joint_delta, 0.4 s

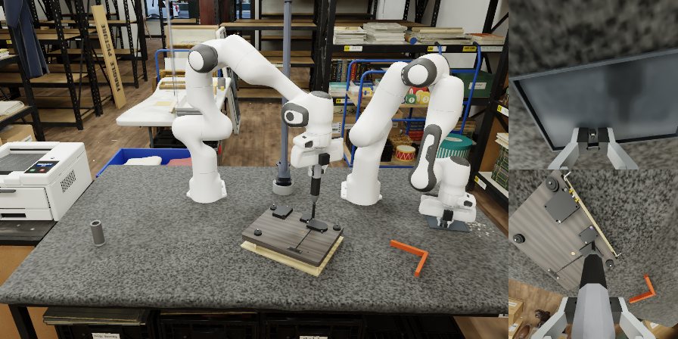R joints 5 3 54 125 -5 51 36, 352 99 276, 3 1 -100, -42 91 0, 32. L joints -50 19 0 160 -3 1 -68, 288 637 16, 0 1 -100, 34 94 1, 10. Camera 1585 -92 879, -90 -3 -44, -3 100 0

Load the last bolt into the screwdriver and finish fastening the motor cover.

R500501500501499498500490 L501503500499500498500497
